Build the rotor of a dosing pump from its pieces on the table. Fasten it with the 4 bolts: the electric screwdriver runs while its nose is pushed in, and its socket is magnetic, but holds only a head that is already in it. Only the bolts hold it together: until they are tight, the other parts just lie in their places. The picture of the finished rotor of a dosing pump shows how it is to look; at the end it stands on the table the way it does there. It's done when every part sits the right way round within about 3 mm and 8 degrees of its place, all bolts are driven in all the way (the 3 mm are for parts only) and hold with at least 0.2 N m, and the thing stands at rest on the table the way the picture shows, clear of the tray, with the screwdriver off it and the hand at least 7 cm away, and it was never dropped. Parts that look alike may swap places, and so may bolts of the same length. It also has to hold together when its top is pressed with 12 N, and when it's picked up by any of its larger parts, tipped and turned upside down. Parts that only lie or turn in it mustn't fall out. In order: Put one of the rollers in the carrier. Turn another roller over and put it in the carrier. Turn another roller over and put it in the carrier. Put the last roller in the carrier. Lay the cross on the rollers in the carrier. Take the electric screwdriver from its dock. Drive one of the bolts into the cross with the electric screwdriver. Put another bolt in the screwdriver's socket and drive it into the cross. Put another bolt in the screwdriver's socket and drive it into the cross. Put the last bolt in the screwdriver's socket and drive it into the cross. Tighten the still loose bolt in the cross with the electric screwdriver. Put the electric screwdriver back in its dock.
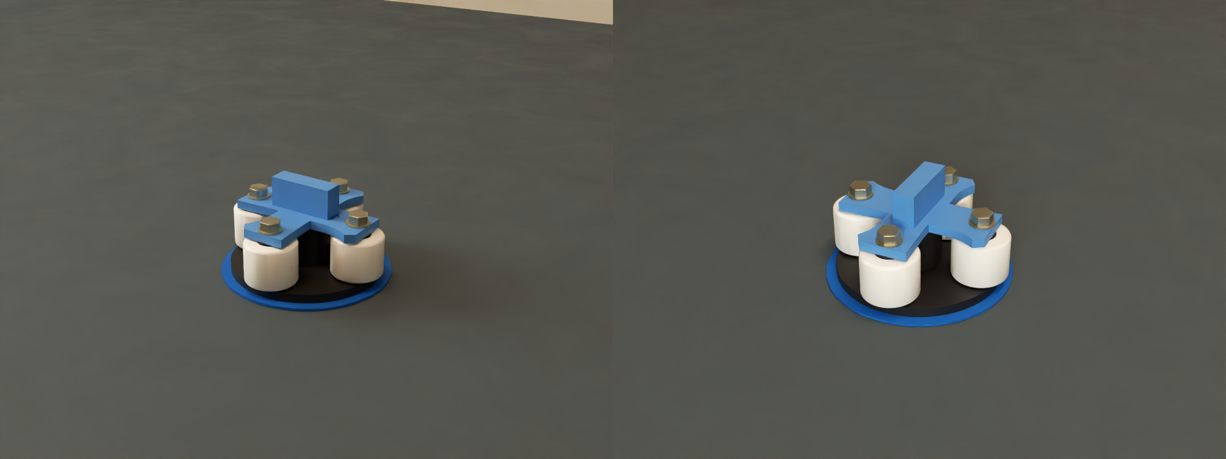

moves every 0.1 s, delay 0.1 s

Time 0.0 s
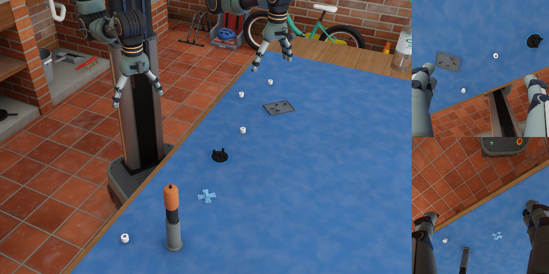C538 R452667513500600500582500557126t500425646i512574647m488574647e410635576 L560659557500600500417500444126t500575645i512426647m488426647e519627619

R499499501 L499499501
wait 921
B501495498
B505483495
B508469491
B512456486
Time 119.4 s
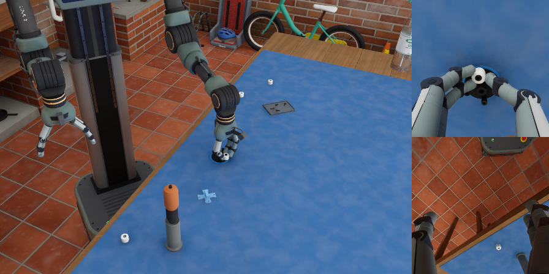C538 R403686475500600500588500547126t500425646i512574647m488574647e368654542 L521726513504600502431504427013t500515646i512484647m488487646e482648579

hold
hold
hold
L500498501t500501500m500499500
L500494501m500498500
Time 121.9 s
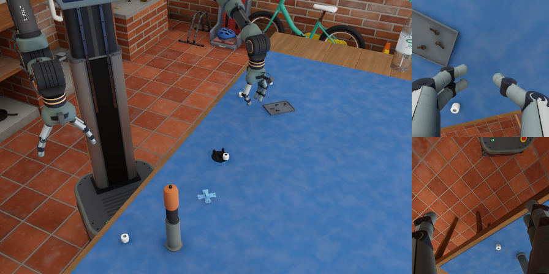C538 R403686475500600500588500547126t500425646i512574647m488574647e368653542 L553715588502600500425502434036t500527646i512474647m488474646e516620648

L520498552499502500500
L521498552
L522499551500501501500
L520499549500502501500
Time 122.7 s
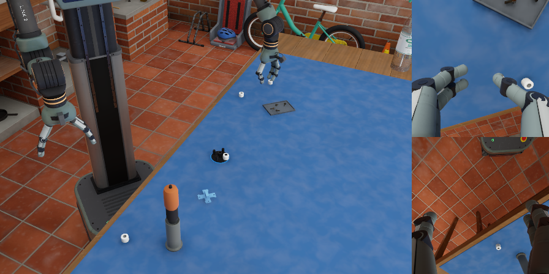C538 R403686475500600500588500547126t500425646i512574647m488574647e368653541 L571715630500600499421500438036t500527646i512474647m488474646e527594653

L514510538500501500500
L507514523
L501515509
L499508502
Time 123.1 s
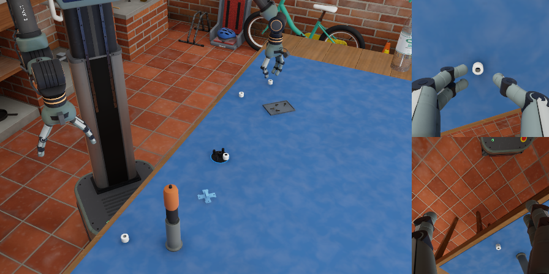C538 R403686475500600500588500547126t500425646i512574647m488574647e368654541 L578719645500600498421499439036t500527646i512474647m488474646e522605654

L499502500
hold
hold
hold
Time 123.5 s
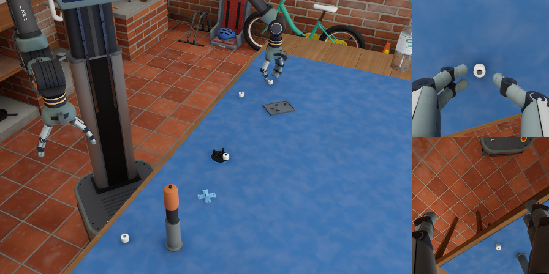C538 R403686475500600500588500547126t500425646i512574647m488574647e368653541 L578721646500600499420499439036t500527646i512474647m488474646e521608653

hold
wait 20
L500502500
L501508498501499499500
L501512497502498498500
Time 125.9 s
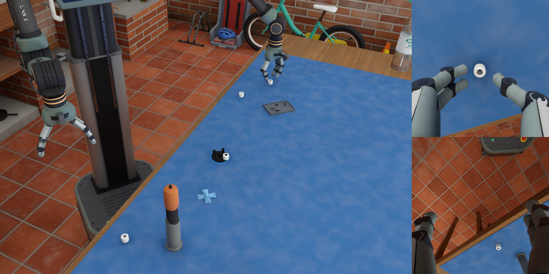C538 R403686475500600500588500547126t500425646i512574647m488574647e368653541 L578722646500600499420500440036t500527646i512474647m488474646e521609653

L501513498502498498500t500499500i500502500
L500510499501498499500t500490500i500510500m500509501
Lt500488500i500513500m500512500
Lt500489500i500508500
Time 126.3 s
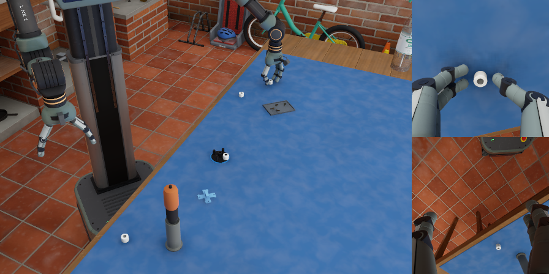C538 R403686475500600500588500547126t500425646i512574647m488574647e368653541 L579727645502600501422502437032t500525646i512476647m488476647e519616649

Lt500496499i500504499m500503499
Lt500493497i500506498m500505498
Lt500489495i500509496m500509496
L500493500t500490496i500508497m500509497
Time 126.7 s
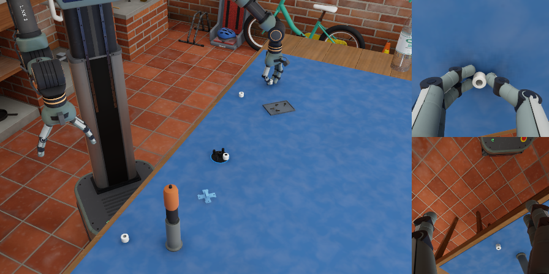C538 R403686475500600500588500547126t500425646i512574647m488574647e368653541 L579727645502600501422502437015t500516645i512485646m488483647e519617649

L500486500t500492497m500510497
L496479496498503499500m500511496
L489476488494507498500
L481478479490510498500
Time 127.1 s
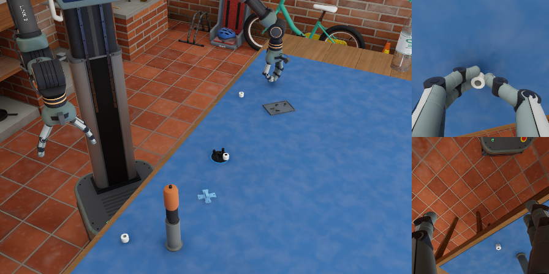C538 R403686475500600500588500547126t500425646i512574647m488574647e368653541 L579723644503600500421502438009t500514644i512492644m488483647e520610652

L472487467486514498500i500501500
L467495460484518497500
L467499459483519496500e505486501
L467500459482519496500m500511496
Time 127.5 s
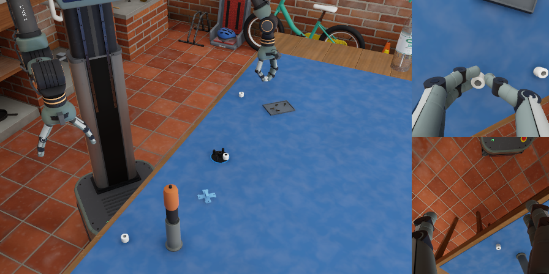C538 R403686475500600500588500547126t500425646i512574647m488574647e368654541 L569717631505598482411496455009t500514644i512492644m488483646e525594656

L468500459482519496500
L468500458482519496500
L467500458482520496500
L467501459482520496500
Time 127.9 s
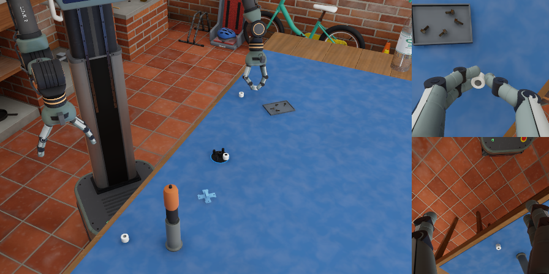C538 R403686475500600500588500547126t500425646i512574647m488574647e368654541 L556718613502590457402494483009t500514644i512492644m488483646e523595659

L467500460482520496500i500502499
L469500461482519496500
L469500459482520496500
L469500458483519496500i500501500m500512496
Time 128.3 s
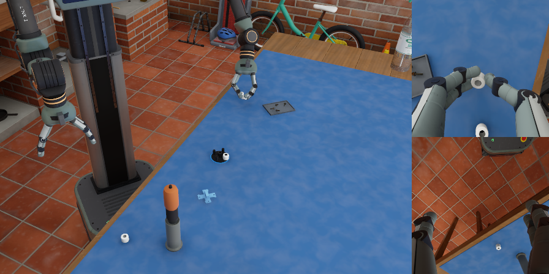C538 R403686475500600500588500547126t500425646i512574647m488574647e368654541 L542718596491576436401499512009t500514644i512492644m488483646e513608662

L469500458483519496500
L469500458483519496500t500493498
L468500458483520496500
L467501457483520496500i500502499
